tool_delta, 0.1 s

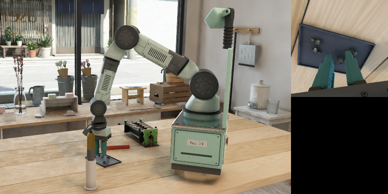R -186 585 1612, 4 99 12, -94 0 34, 24. Camera 623, 1 20 98, 100 -3 0

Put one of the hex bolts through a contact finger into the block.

R501500506500500502491
